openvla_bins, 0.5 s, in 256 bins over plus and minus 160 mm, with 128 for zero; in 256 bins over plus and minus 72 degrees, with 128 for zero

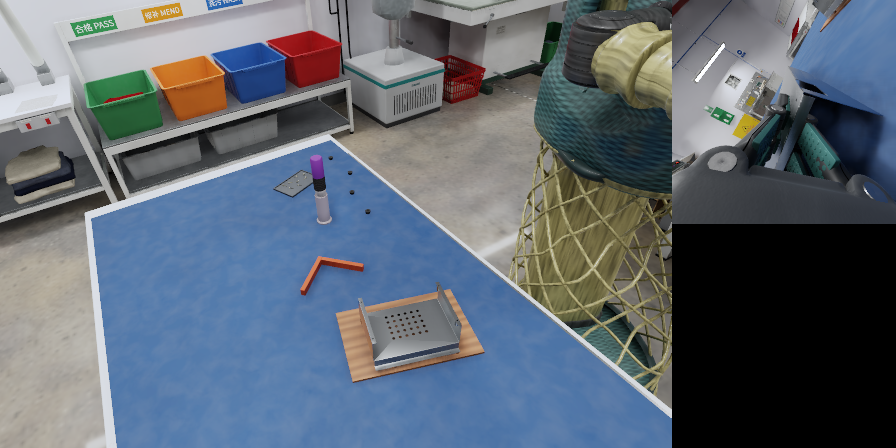R 459 449 630, -98 -1 18, 14 59 80, 0. Base. Camera 831, -9 -78 -61

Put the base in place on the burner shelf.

125 99 106 128 128 128 1 128 128 128
